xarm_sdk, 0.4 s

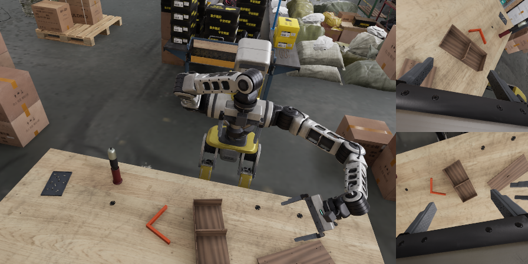R 403 3 513, -1 1 -100, 0 100 1, 110. L 530 241 290, 10 -75 -65, -81 -44 39, 110. Base. Camera 1078 -28 1077, -75 -12 -65, -21 98 7
right.set_servo_cartesian([402.7, 2.7, 512.8, 179.6, -0.4, 180.0])
right.set_gripper_position(850)
left.set_servo_cartesian([529.9, 240.6, 290.0, 149.1, -40.6, -39.9])
left.set_gripper_position(850)
base.move(0.0, 0.0, 0.0)

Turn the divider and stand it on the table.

right.set_servo_cartesian([402.6, 2.7, 512.5, 179.7, -0.4, 180.0])
left.set_servo_cartesian([534.7, 288.0, 270.4, 168.8, -21.7, -56.9])
base.move(-0.1, 0.0, 0.0)
